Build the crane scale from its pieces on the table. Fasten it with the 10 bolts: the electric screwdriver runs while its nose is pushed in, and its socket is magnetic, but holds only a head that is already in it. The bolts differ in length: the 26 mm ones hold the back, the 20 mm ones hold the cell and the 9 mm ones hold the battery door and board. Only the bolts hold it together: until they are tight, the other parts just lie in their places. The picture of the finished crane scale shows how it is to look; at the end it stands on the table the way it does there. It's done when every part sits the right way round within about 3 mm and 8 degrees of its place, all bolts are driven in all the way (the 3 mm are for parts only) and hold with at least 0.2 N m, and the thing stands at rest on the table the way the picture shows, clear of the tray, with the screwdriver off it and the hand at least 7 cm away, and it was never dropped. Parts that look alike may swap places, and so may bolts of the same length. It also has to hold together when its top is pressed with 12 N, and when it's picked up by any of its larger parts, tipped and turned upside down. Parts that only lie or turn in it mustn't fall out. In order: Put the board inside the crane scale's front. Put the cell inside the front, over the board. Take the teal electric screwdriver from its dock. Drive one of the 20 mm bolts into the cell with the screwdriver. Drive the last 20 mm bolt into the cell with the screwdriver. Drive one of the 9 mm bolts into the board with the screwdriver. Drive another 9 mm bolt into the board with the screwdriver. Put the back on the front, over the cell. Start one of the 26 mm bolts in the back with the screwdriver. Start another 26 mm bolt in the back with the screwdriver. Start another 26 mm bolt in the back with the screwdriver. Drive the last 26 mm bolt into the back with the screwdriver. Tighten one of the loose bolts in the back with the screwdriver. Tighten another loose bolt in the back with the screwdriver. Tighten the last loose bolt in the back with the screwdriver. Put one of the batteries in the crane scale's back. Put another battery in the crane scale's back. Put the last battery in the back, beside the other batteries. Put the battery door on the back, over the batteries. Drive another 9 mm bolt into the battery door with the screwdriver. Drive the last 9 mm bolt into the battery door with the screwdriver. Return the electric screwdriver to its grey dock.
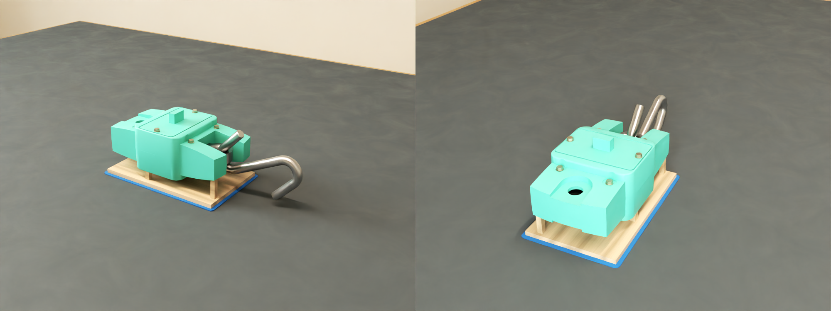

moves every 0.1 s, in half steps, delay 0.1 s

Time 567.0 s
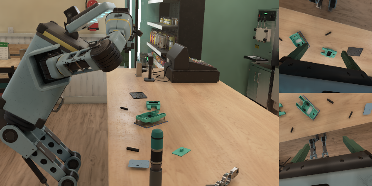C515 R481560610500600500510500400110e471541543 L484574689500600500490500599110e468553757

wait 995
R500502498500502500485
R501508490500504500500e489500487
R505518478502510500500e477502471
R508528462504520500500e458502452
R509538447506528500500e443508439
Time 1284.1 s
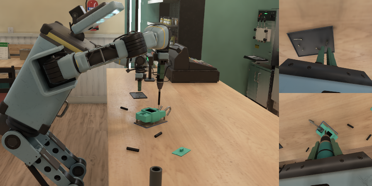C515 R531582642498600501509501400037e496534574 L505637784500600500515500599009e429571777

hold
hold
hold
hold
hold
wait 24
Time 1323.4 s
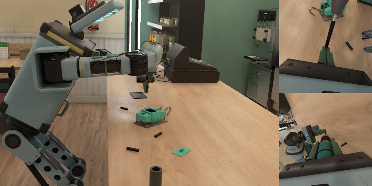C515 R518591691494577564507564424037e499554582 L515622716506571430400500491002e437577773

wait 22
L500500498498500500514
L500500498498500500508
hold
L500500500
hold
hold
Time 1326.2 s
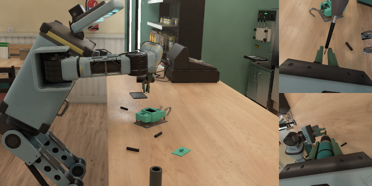C515 R518591691494577564507564424037e499555582 L515621715506570429400500491010e437577773

L500500502500500500497
hold
hold
hold
L500500500500500500504
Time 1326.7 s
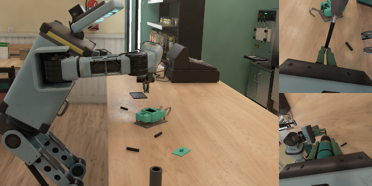C515 R518591691495577564507564424037e499554582 L515621716506570429400500491009e437577773

hold
L500498500500500500497
L498496502
R500496500 L498492506
R500494498 L497486516502500500500
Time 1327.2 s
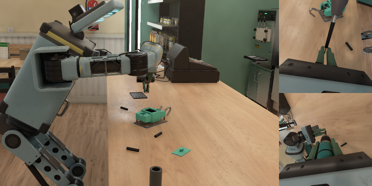C515 R518591691494577564507564424037e499554582 L515621716506570429400500491009e437577773

R498490494 L498482526
R497486482498500500500 L497488540508504495500
R494482468494500498500 L494500557518510493503
R491480449484500497500 L493514575525516490503
R485480427472500498500 L492526591533520488496
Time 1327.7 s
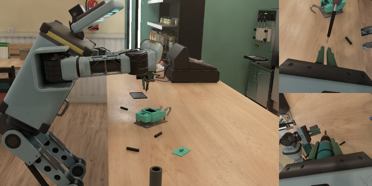C515 R517588686495579561508561421037e499550578 L514619727506576436400504496012e435574775

R482480409466500498500 L491536601539524487500
R481480397462500497500e489440459 L489540603539526489500
R481482391460500497500 L489540603540526491500
R481484391458500497500 L487540603540528491500
R479486393458500497500 L489540603540528493500
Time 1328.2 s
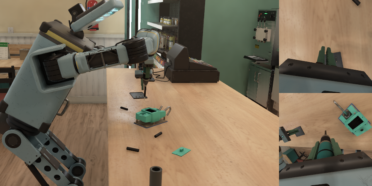C515 R513584662498594534509534406037e497538569 L512627752503592462403512520007e433572775

R481482399462500497500e480454469 L491534605540528497500
R485486421470502498500 L494528593534526500500e504496502
R488492445478502497500 L495522576528522500500
R492498470488500499500 L500512556522514499500
R497506490 L498512532514508501500
